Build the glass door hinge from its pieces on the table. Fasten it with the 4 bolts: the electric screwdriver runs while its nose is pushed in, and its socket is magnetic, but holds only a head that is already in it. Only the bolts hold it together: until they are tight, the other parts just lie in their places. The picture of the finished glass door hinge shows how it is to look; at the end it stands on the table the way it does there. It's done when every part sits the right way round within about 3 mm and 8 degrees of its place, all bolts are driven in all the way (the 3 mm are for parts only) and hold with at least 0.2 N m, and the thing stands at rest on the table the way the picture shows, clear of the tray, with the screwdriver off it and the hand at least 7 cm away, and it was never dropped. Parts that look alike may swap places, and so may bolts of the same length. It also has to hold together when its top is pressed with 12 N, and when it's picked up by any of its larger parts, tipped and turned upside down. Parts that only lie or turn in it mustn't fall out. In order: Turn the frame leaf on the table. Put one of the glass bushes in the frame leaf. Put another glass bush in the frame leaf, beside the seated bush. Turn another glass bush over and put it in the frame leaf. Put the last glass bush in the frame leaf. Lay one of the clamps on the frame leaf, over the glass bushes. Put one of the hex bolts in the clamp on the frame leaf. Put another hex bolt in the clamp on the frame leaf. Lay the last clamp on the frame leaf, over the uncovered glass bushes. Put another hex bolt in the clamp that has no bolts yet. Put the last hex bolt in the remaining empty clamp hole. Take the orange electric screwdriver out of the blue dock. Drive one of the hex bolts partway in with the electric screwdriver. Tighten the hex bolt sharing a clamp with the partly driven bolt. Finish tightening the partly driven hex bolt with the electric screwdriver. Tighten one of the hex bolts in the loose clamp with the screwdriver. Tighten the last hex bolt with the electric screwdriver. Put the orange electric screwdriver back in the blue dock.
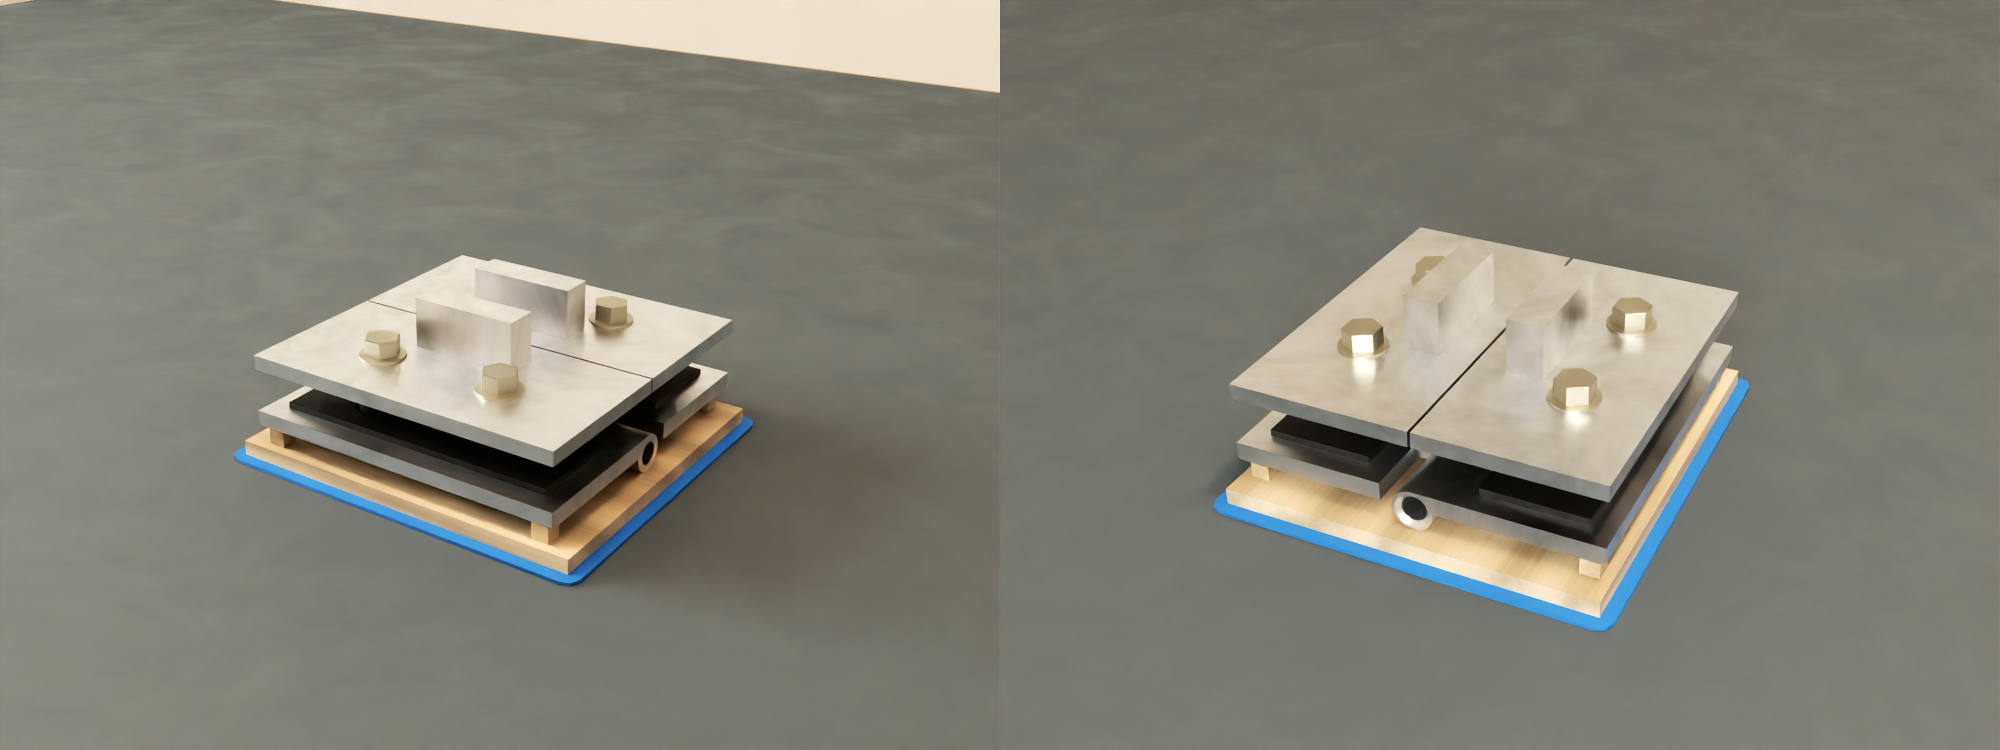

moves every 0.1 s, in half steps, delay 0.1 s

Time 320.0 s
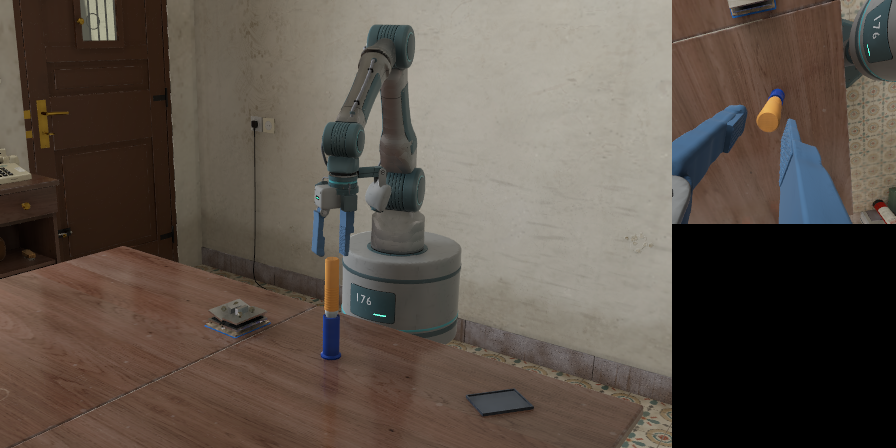C516 R503627637499600501592500539046e533514713

R499554502
R499546502
R499536502
R499528502
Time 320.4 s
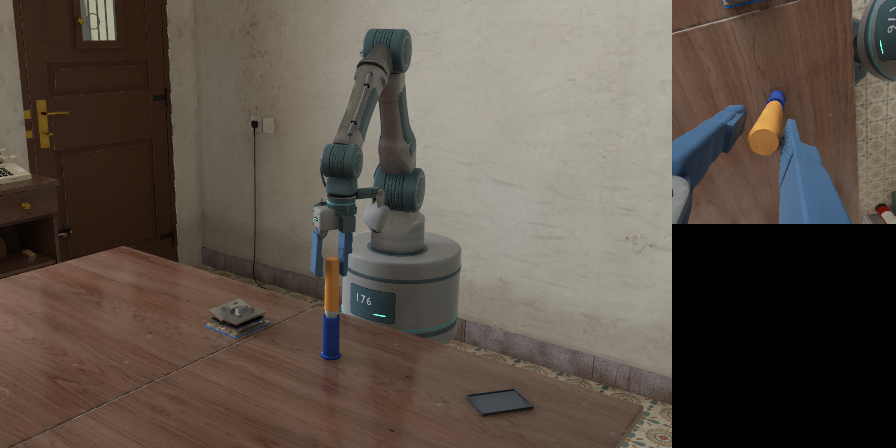C516 R503640637499600501592500539046e530517706

R501524503
R501514503
R501504503
hold
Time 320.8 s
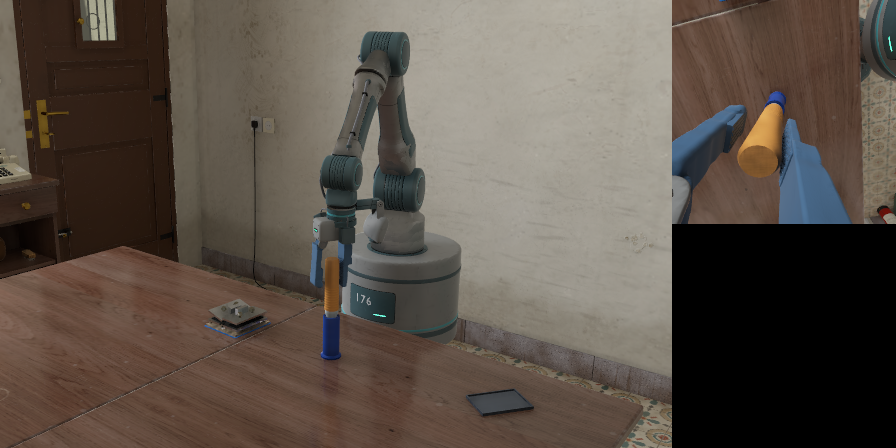C516 R503645637499600501592500539046e530518704

R499498502498500499460
R499498502500500500460
R499498502500500500460
R501498503500500500467
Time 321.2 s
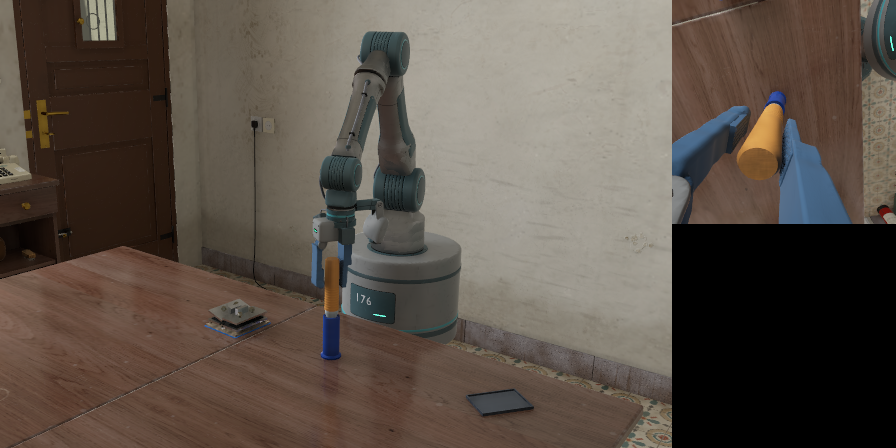C516 R503645637499600501592500539033e529518704

hold
hold
hold
hold
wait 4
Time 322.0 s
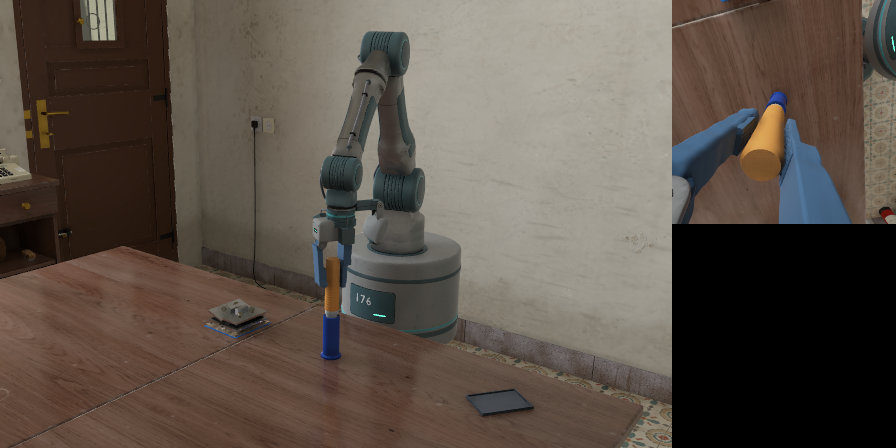C516 R502645637498600500592501539032e530518704

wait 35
R503494503
R504482502
R502466501
R501448503
R498432506
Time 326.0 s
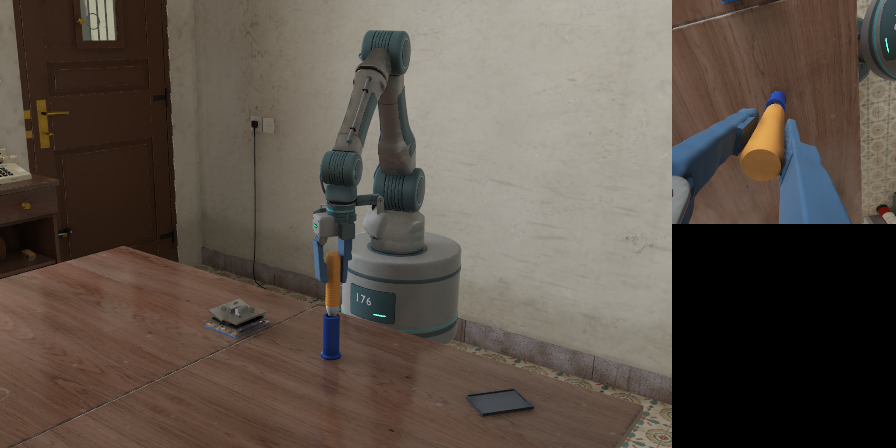C516 R503641637499600501592500539032e530517705

R498420506
R497414503
R497410503
R491410507
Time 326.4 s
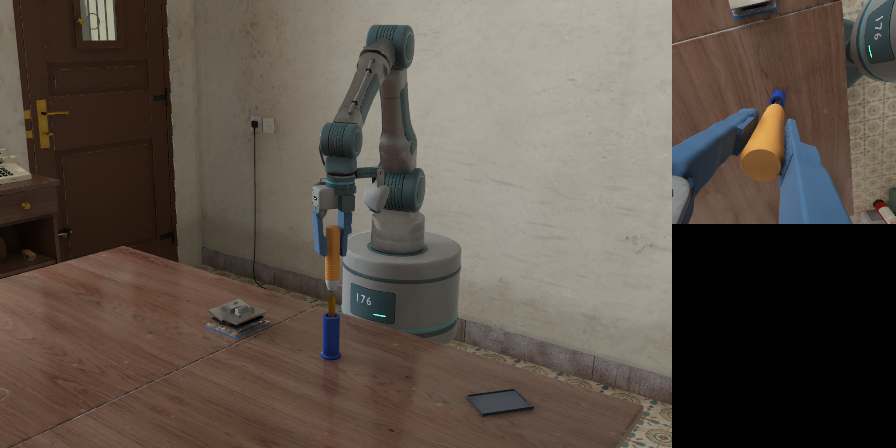C516 R502624637499600501592500539032e533514713

R466424523
R437444540
R418468549
R412482552
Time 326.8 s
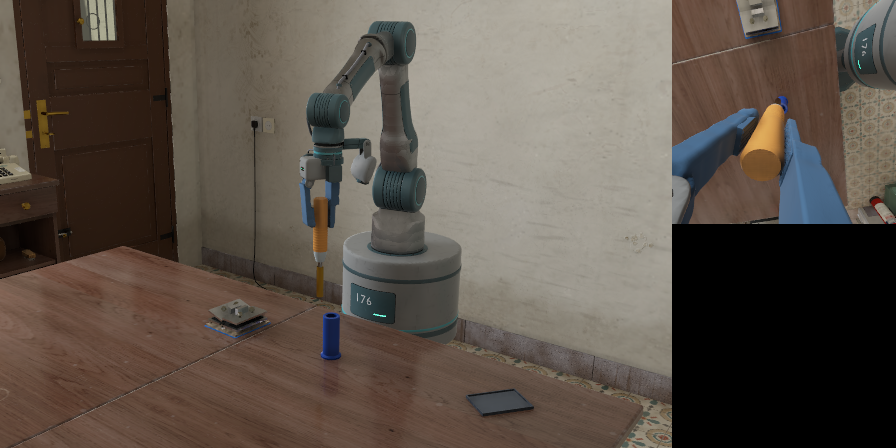C516 R493610643500600501592500539032e534512721

R409492554
R409494559
R409496559499500502500
R407498558
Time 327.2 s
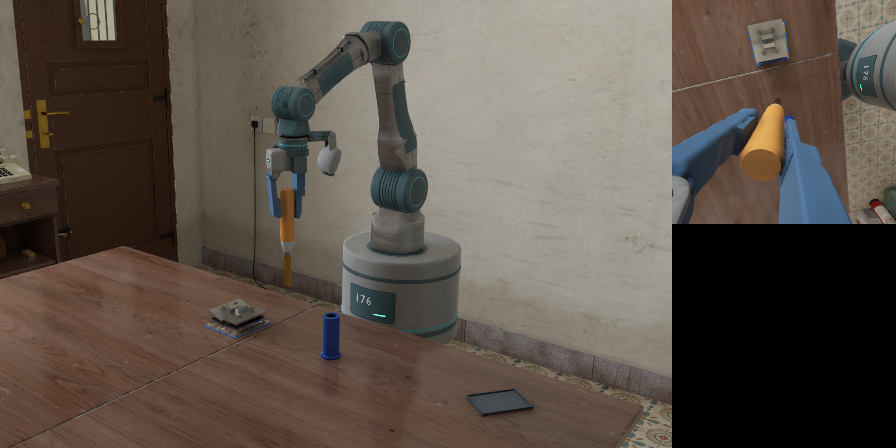C516 R474609655500600500592500539032e530512724

R408500556
R409502554
R408506552
R406510551
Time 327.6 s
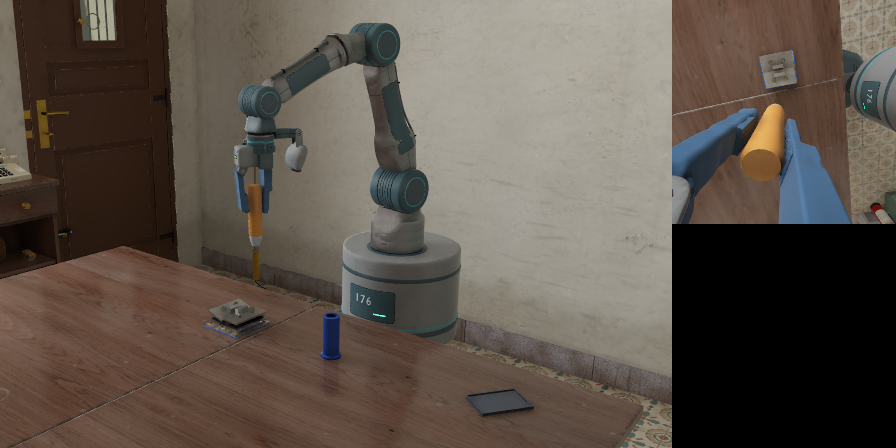C516 R454610666500600500592500539032e523513724

R408518552
R415528550
R432540541
R452548530
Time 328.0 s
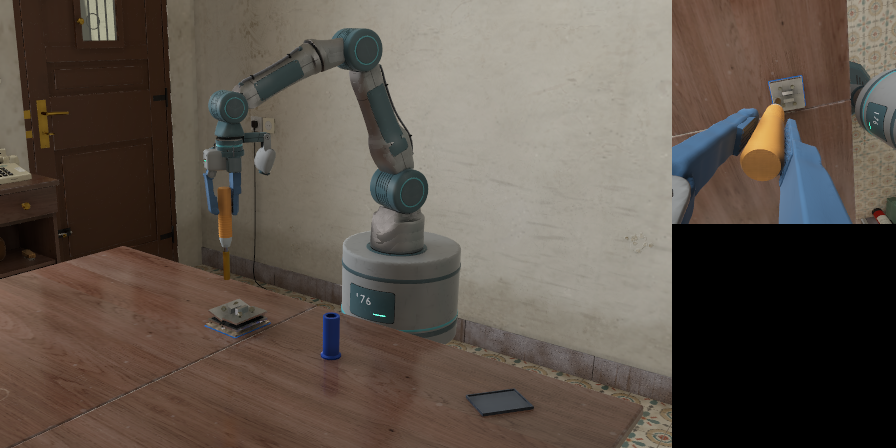C516 R433616678500600500592500539032e510517722

R476544516
R493534506499500502500
R502516501
hold
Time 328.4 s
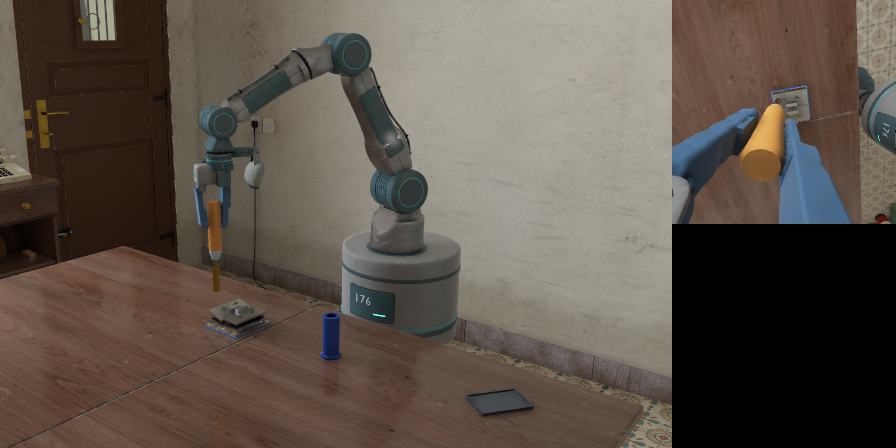C516 R430624680500600500592500539032e506519721

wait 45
R504498500
R513506501
R521516502
R527524503
